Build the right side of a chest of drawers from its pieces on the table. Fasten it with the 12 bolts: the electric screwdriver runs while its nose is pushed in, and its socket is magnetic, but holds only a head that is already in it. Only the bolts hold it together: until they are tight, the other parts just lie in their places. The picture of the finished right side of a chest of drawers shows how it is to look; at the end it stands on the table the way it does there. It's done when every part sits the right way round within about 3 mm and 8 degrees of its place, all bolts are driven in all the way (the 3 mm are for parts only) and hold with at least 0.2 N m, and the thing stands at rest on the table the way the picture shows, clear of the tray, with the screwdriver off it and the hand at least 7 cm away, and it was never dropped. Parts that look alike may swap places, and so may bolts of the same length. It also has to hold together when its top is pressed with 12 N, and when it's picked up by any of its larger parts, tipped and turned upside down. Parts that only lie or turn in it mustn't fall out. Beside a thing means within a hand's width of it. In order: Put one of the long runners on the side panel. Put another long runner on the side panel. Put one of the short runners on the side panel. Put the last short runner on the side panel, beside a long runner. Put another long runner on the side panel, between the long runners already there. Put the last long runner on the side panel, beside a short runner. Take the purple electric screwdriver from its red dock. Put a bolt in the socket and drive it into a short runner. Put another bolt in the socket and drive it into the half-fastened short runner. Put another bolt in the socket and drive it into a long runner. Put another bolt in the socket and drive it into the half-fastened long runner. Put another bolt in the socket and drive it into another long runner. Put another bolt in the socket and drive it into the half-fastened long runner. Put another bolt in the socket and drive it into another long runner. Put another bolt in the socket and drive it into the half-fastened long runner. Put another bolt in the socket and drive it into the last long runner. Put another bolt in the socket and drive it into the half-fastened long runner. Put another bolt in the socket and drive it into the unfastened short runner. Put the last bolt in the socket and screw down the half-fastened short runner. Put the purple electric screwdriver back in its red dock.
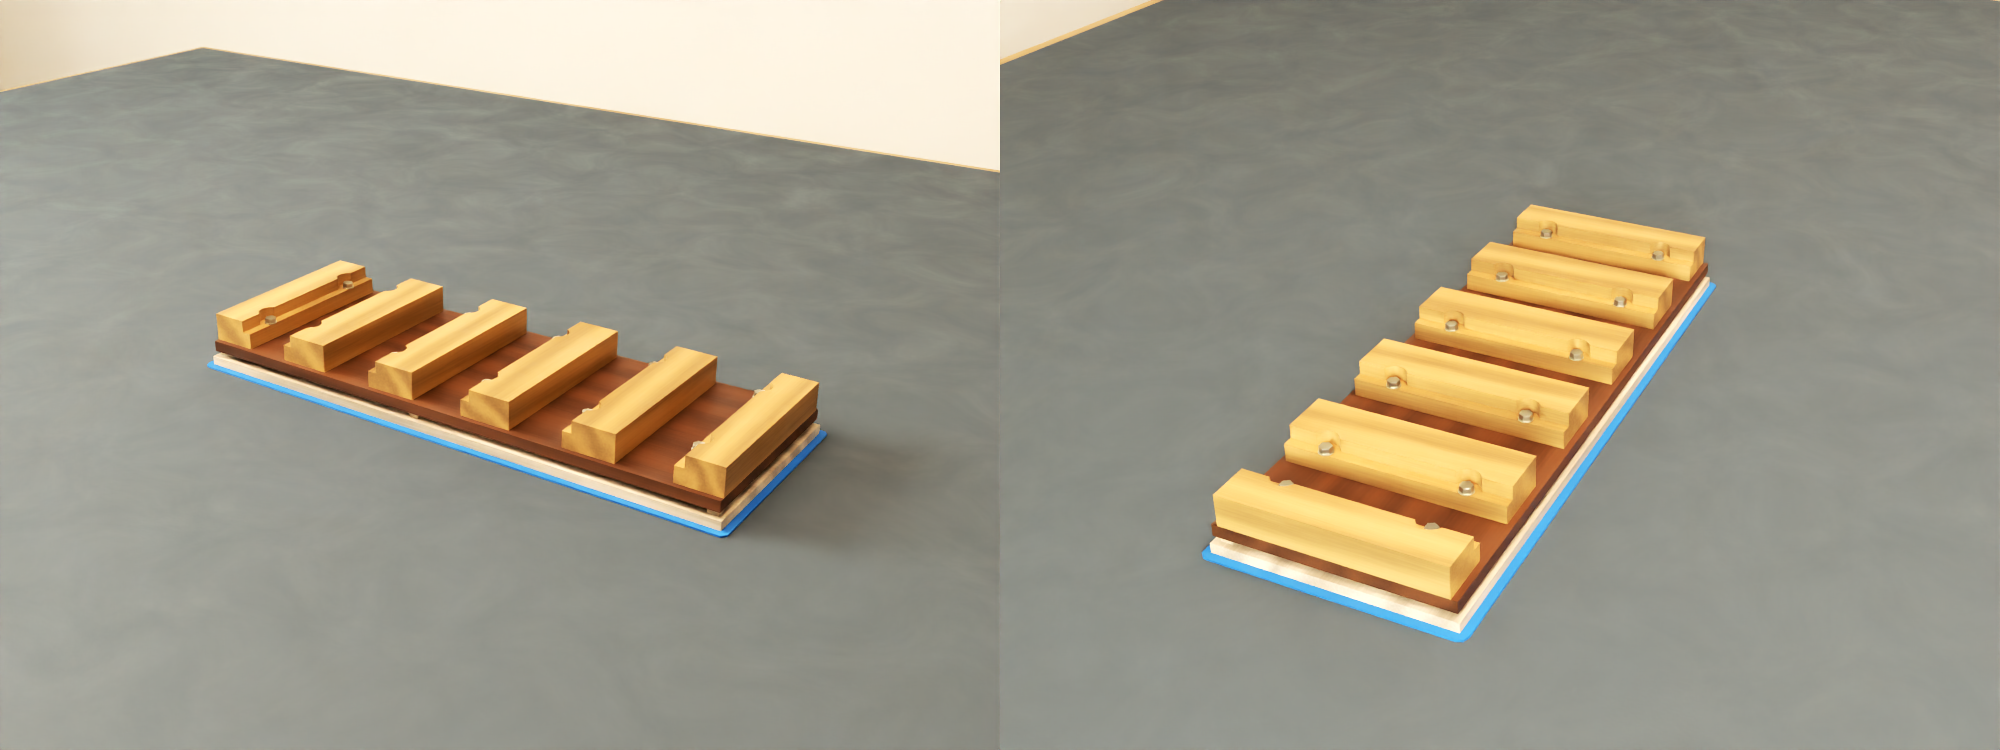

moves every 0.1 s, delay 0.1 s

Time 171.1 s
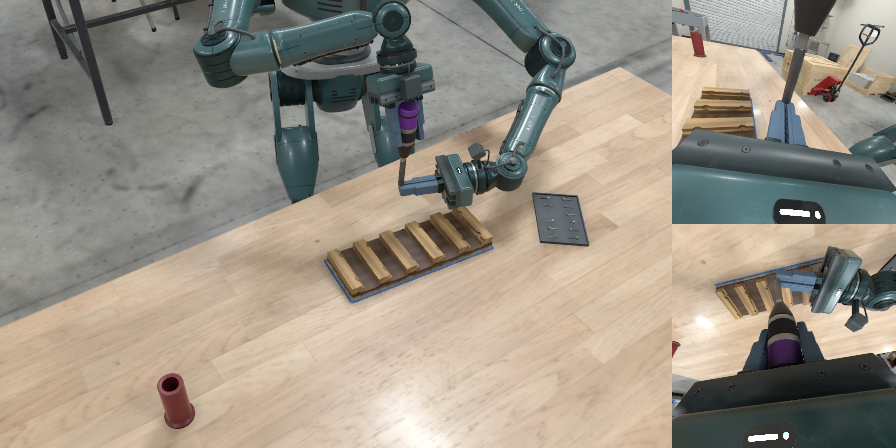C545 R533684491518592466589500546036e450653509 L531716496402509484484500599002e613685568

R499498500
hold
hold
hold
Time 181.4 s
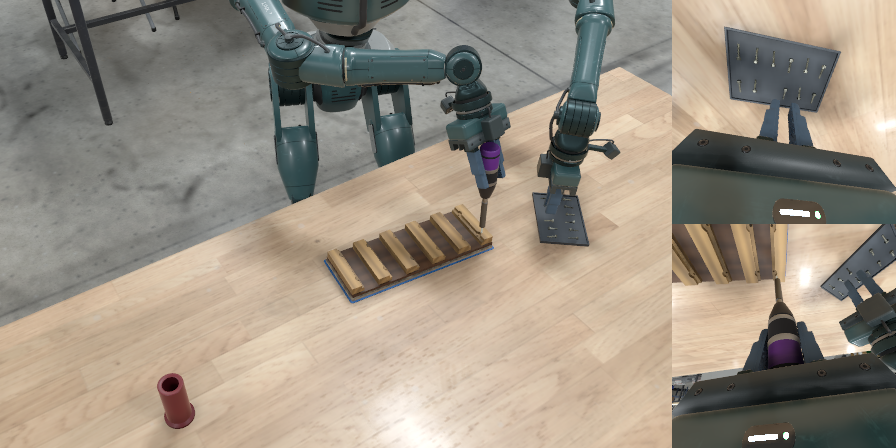C545 R571698481531588463577500564036e480657515 L607730497500600500486500401014e622641564

R495505501 L500511501
R495507501 L500517501
R497505501 L500519501
R499502500 L499516500e500514500
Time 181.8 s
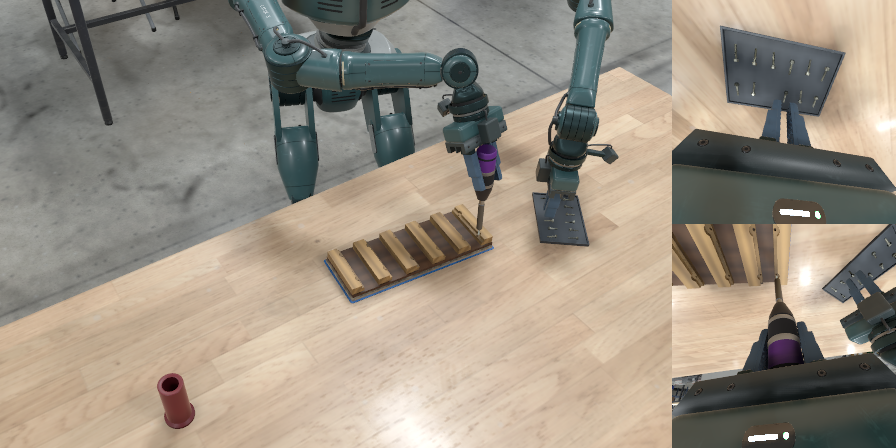C545 R570700481531588463577500564036e478659515 L607734497500600501486501401010e621643563

L499511500
R499500500 L500506500
hold
R499500501
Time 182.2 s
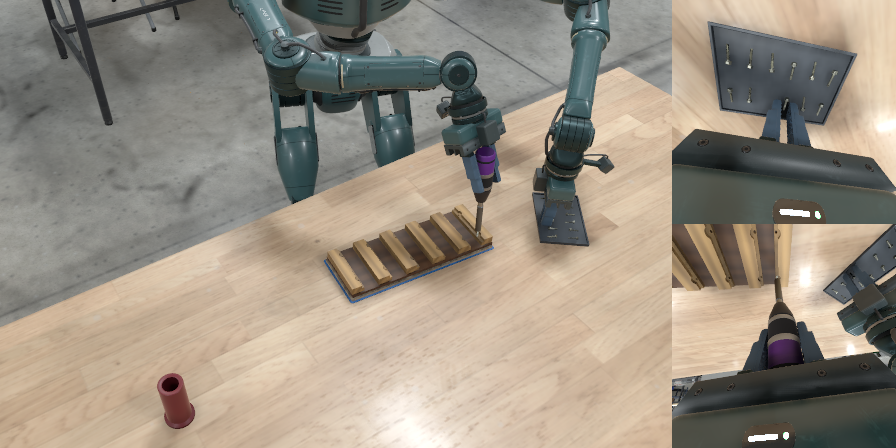C545 R569701481531588463577500564036e478660515 L607739497500600501486501401010e621647563

R499500501500500501500
R501500499502500502500
R503500496504500503500
R505500494504500504500
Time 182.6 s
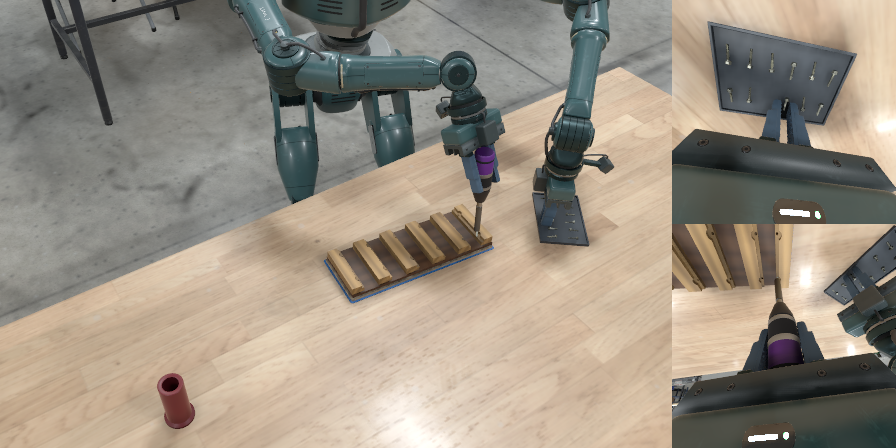C545 R569701481530588464577500564036e479660515 L607739497500600501486501401010e621647563

R505500495504500504500
R503499497
R501499498
hold
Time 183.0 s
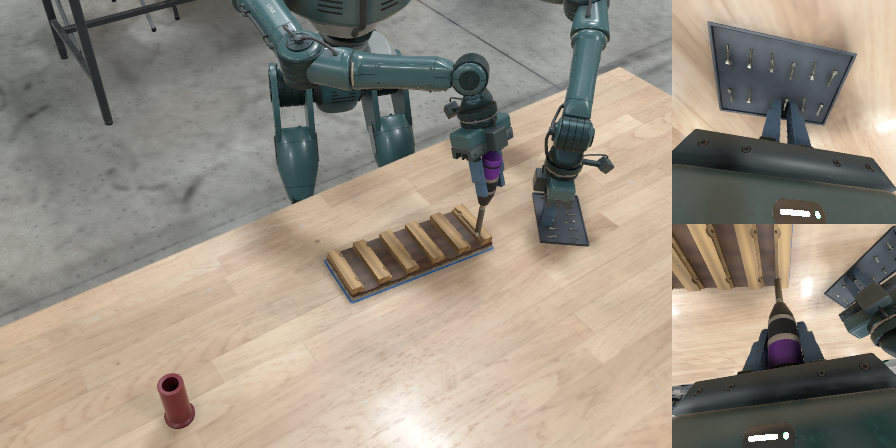C545 R571702479526592469577500564036e484658518 L607739497500600501486501401010e621647563

hold
hold
hold
hold
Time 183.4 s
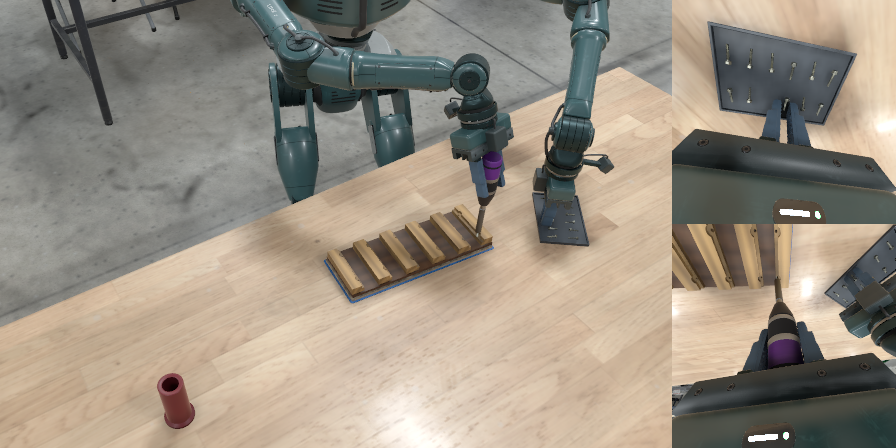C545 R571702479526591469577500564036e485658518 L607739497500600501486501401010e621647563

hold
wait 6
L500501500499500500497
R500501500 L500501500499500500509
R500503500 L500501500500500500497
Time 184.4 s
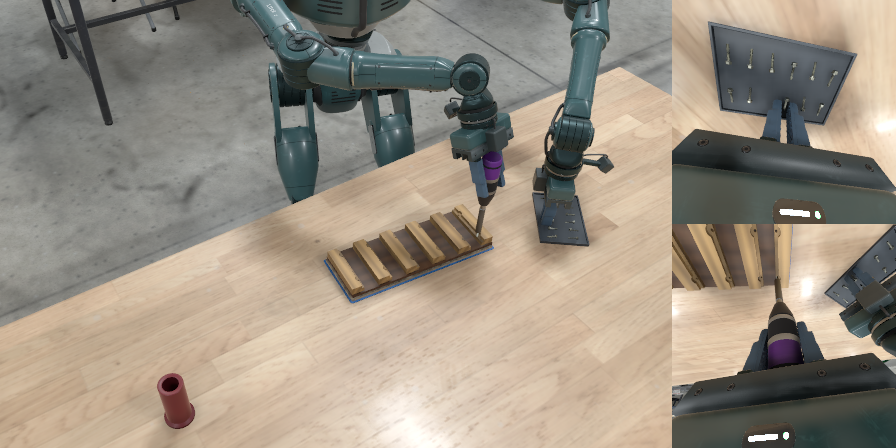C545 R571702479526591469577500564036e484658518 L607739498500600500486500401005e621647563

R500504500
R500503500
R500503500 L499501499499500500497
R500503499
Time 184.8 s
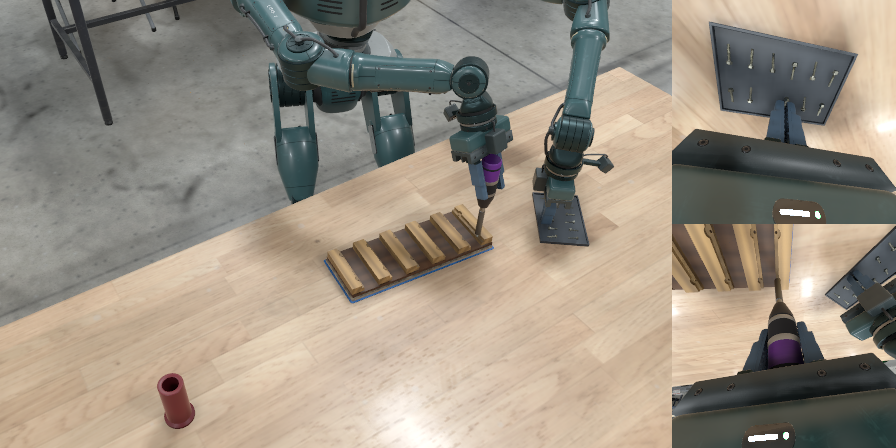C545 R571703479526591469577500564036e484659518 L607739498500600501486501401002e621647563

R500504499
R500506499 L500501499500500501509
R500507499
R500507499 L500501500500500500500
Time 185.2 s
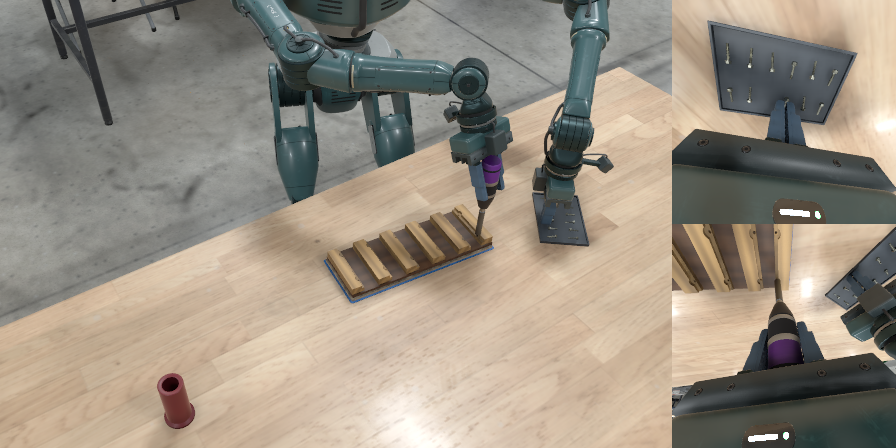C545 R571704479526591469577500564036e485659518 L607739498499600500486500401002e621647563

R500507499
hold
R500506500
L500500500
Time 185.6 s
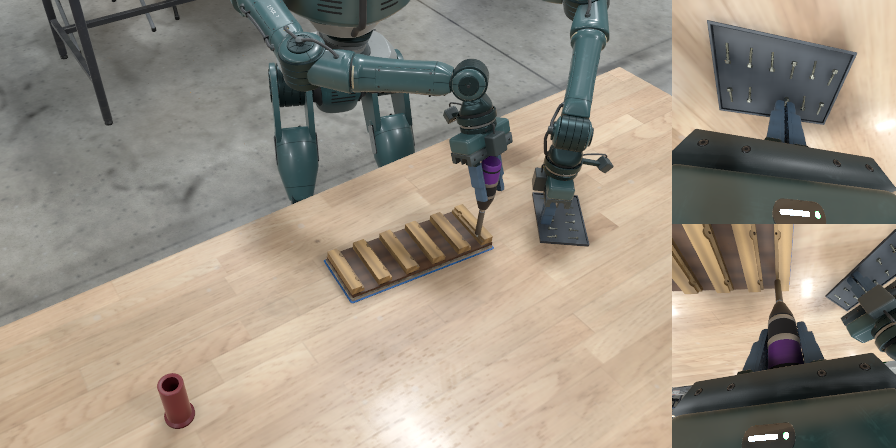C545 R571704479526591469577500564036e485659518 L607739498500600500486500401002e621647563

R500506499 L500497500
L500492500
R500506499 L499486499500501501500
L497482499500504502500
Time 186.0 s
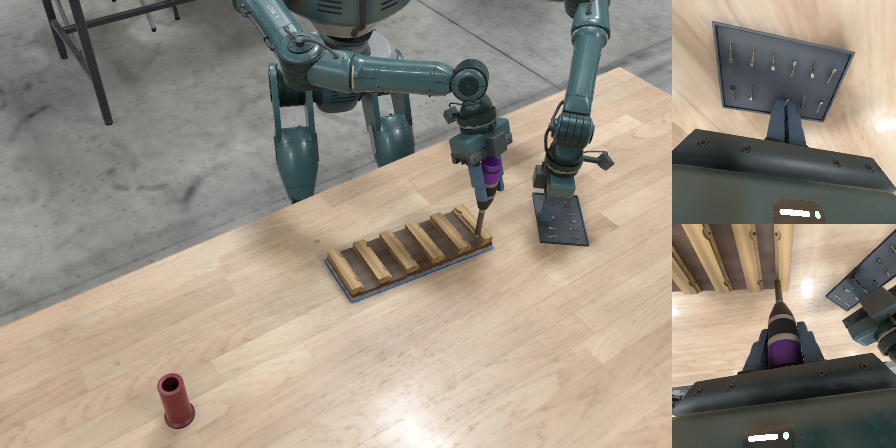C545 R571705479526591469577500564036e485659518 L607737498500600500486500401002e622646563

R500506499 L495480499499510505500
L491483500498517509500
L485487499496525513500
R500506499 L481492499494531515500
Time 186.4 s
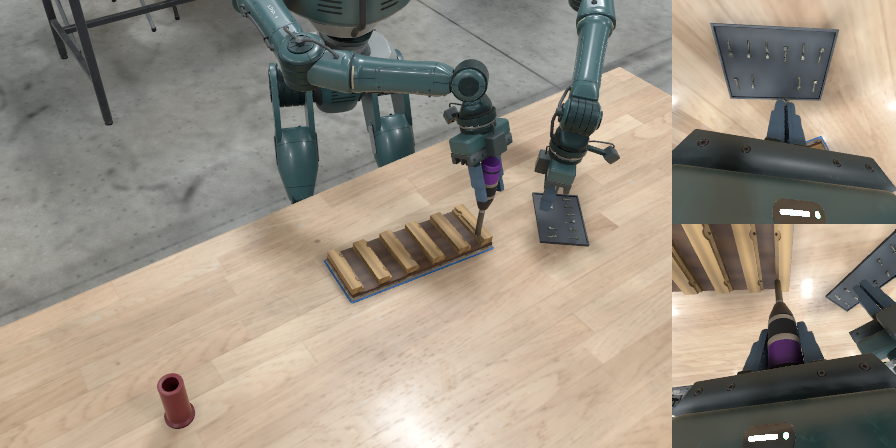C545 R571705479526591469577500564036e485660518 L604729498491600498468495405002e624644566

L478494499491534517500
L478495500488535518500
L477495500485534518500
L477495500482534517500
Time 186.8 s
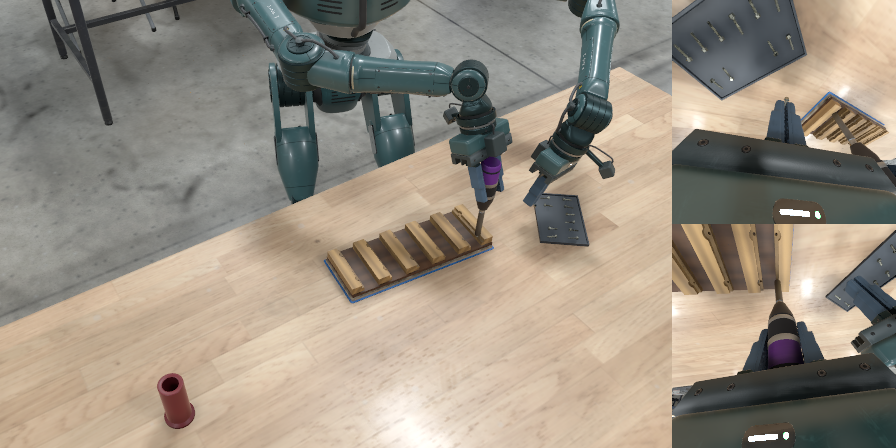C545 R571705479526591469577500564036e485660518 L595726498466594495431471433002e627649570

L478494500480533516500
R500506499 L478493499478532516500
L478493499476530516500
L478493500474529516500
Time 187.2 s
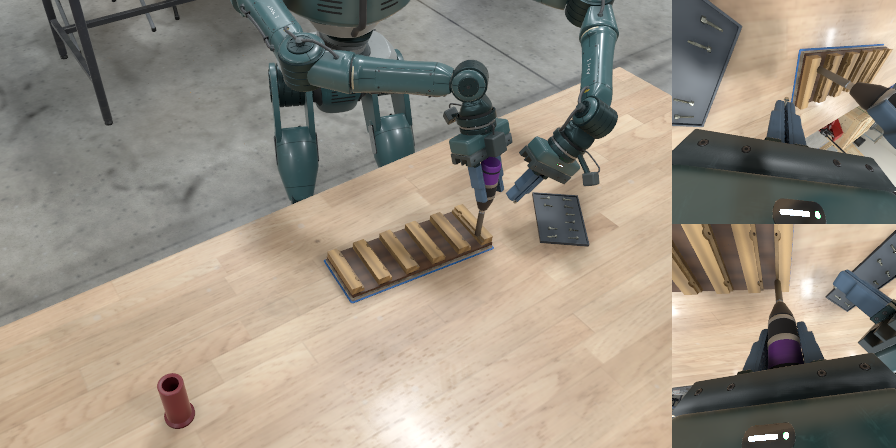C545 R571705479526591469577500564036e485660518 L585722499442581490421441483002e629656574

L478493500472527516500
R500506499 L478493500471525515500
L478493500469523515500e498518504
R499506499 L479492500467521515500
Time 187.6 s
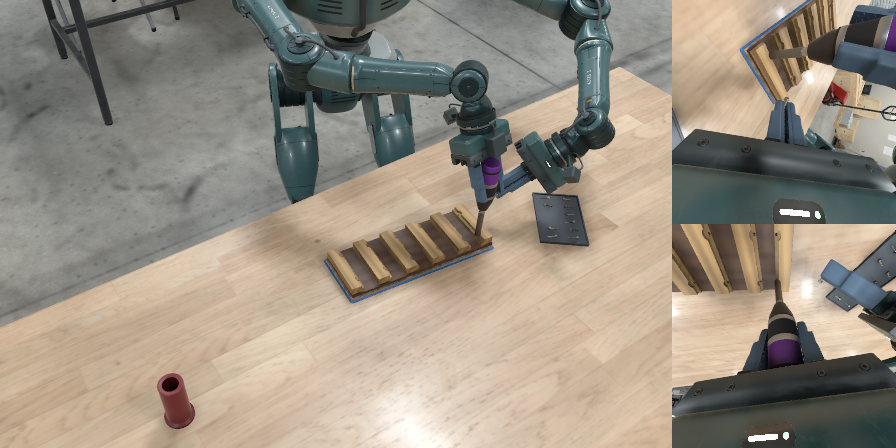C545 R571705479526591469577500564036e485660518 L577719499422562487439430537002e629665577

R500506499 L479492500465519514500
L479493500464517514500
R500506499 L480493501464514514500
L481492501464511514500
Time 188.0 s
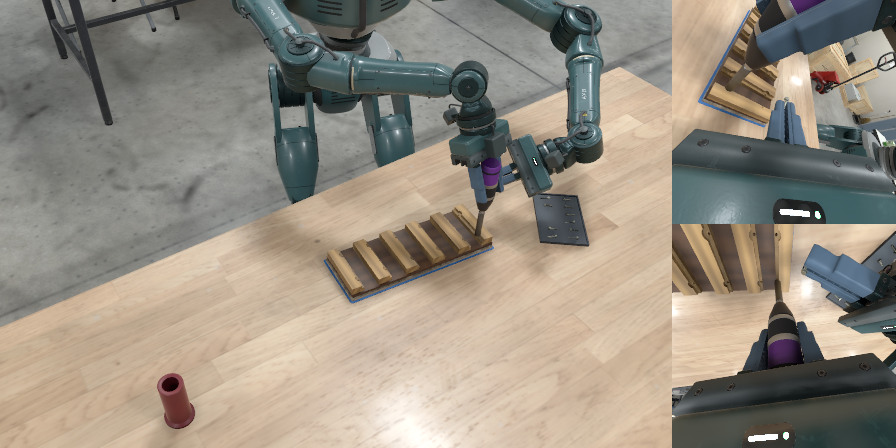C545 R571705479526591469577500564036e485660518 L568717500408537485467451581002e627674578

L483491500465509513500
L485493500469507511500
R500506499 L488495500476504509500
L491497500483502506500
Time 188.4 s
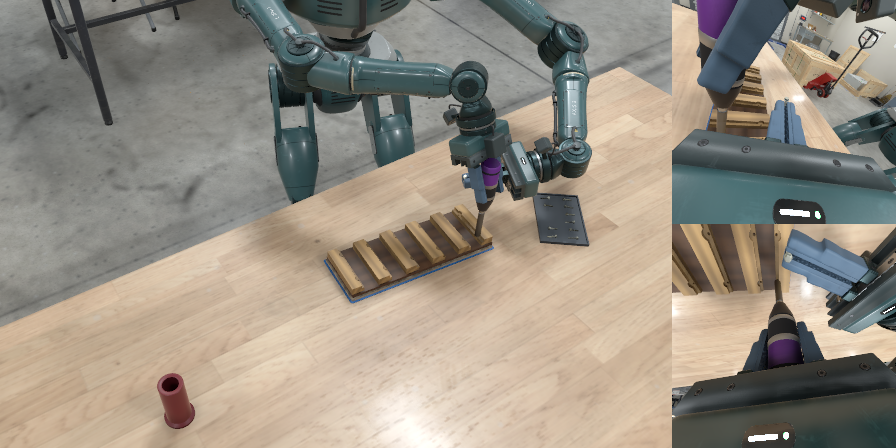C545 R571705479526591469577500564036e484660518 L561714500402514484483490598002e622684579

hold
L499500499498500501500
R500506499
L500501500500500500500
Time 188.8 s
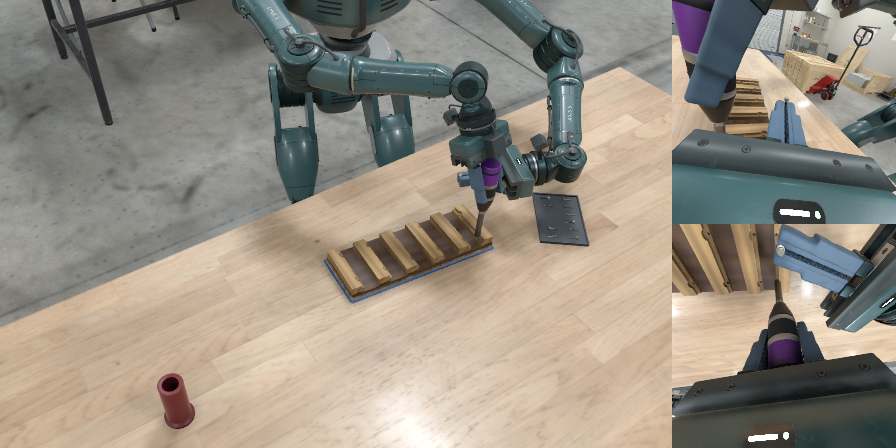C545 R571706479526591469577500564036e485660518 L560713500402508484484500599002e621687579

hold
hold
hold
hold
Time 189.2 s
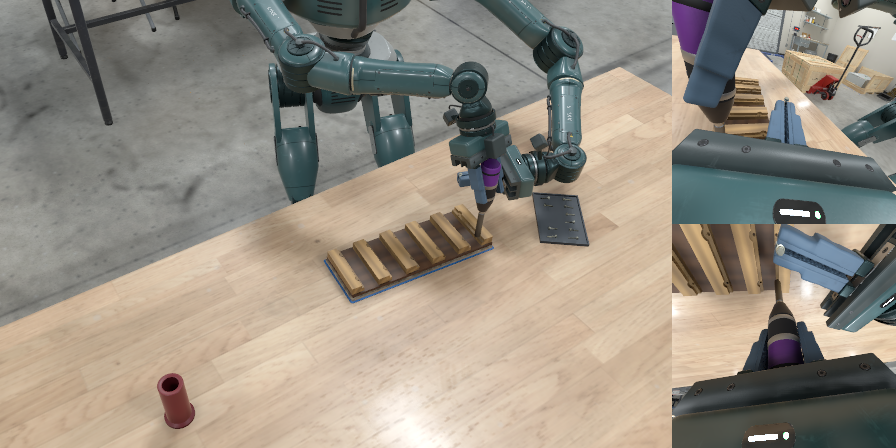C545 R571706479526591469577500564036e485660518 L560713500402508484484500599002e621687579

hold
R500506499
hold
hold
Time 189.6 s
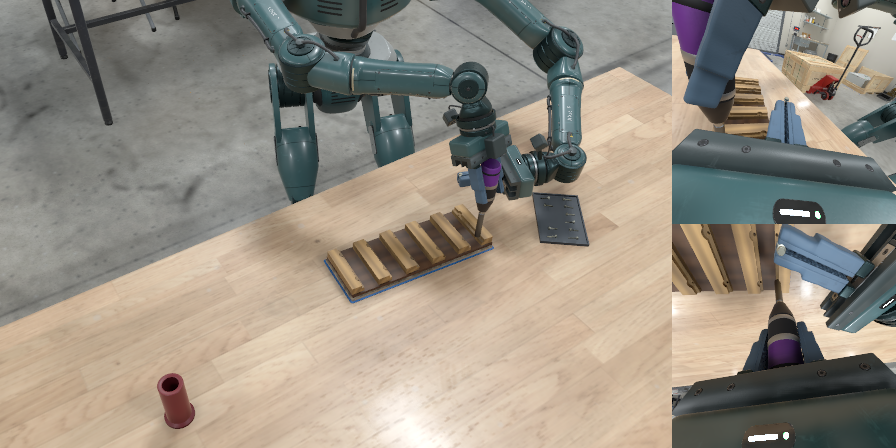C545 R571706479526591469576500565036e485660518 L560713500402508484484500599002e621687579

hold
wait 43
R500504499
R500501499
R500499499
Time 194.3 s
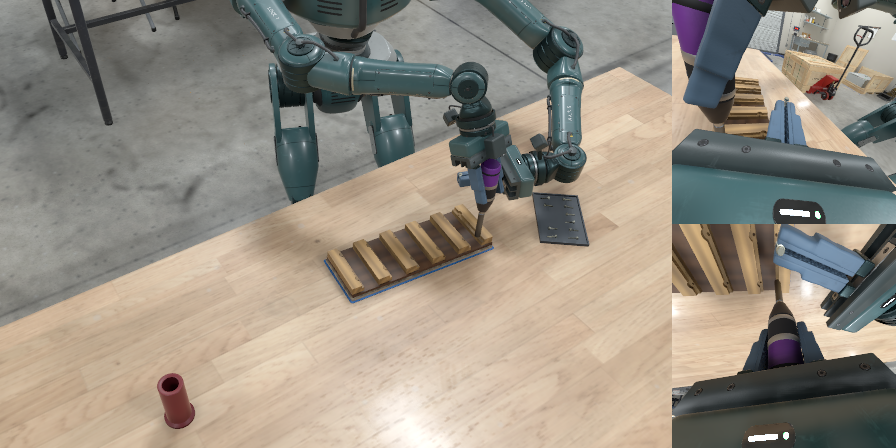C545 R571706479526591469577500564036e485660518 L560713500402508484484500599002e621687579

R500498499
R500497499
R500495499
R500492500
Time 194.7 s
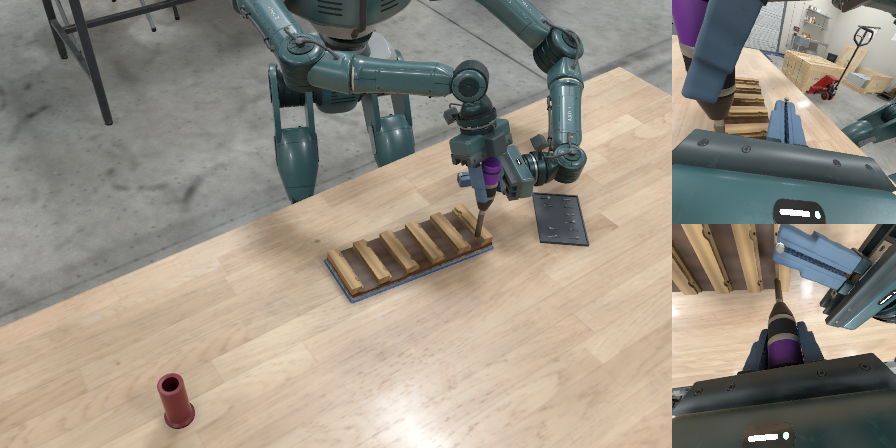C545 R571705479526592469577500564036e485660518 L560713500402508484484500599002e621687579

R500488500
R500486500
R500482500
R497477501
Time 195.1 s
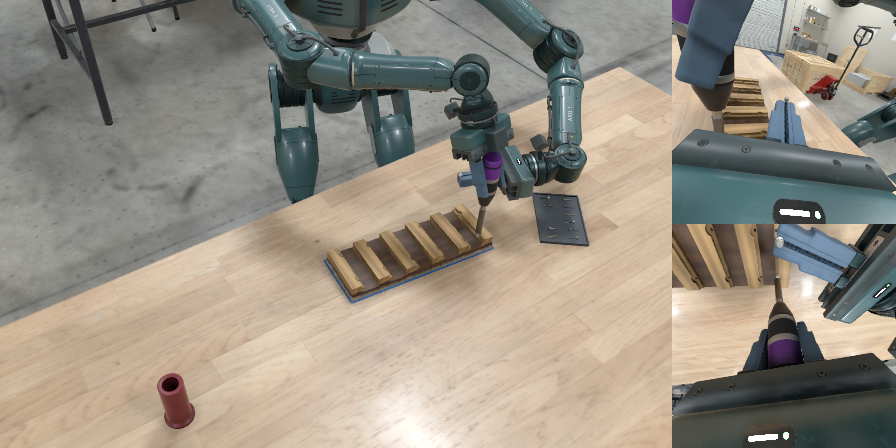C545 R571701479526591469577500564036e485658517 L560713500402508484484500599002e621687579

R493473503500501500500
R485472505500503500500
R475474508501504500500
R465476511501505500500 L496500500
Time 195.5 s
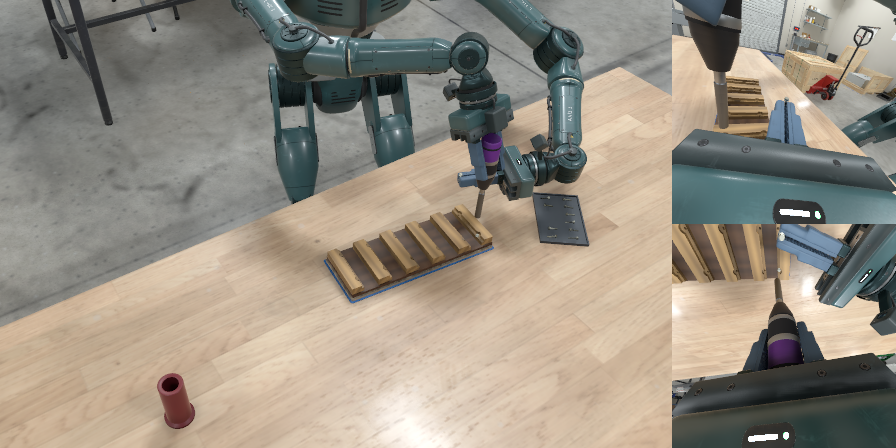C545 R568691480525591468578500563036e482653516 L560713500402508484484500599002e621687579

R456478513501507501500 L491501499
R452479516500508501500e460497490 L480502498
R452479517501508500500 L470503496
R455483516501507500500 L460503494
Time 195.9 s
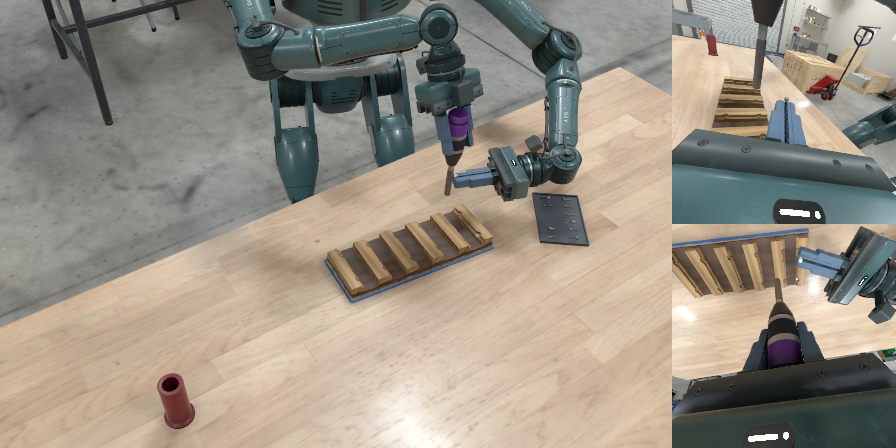C545 R552681485522591466583500555036e466650511 L556714499402508484484500599002e619687578

R460488513501506501500 L454504492
R470493511500505501500 L455503493
R479498507500504500500 L463502495
R488501504 L476502497
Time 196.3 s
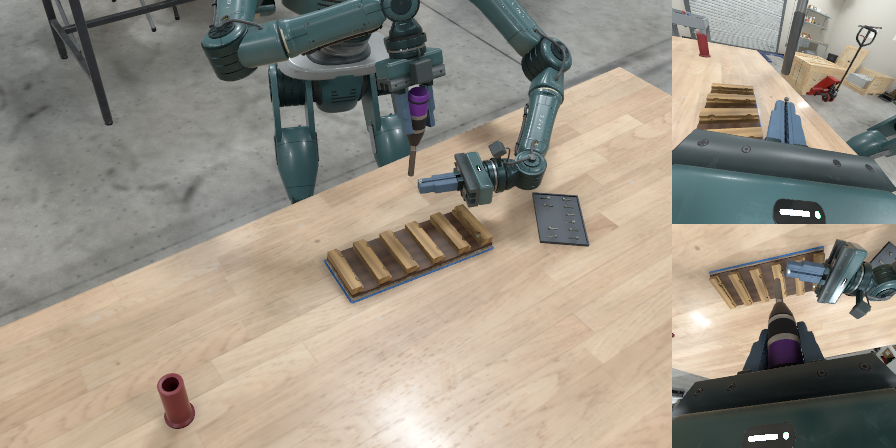C545 R535676491519592465588500548036e453649509 L538715496402508484484500599002e613691573

R495503502 L486501498
L494501499
L498500500
hold
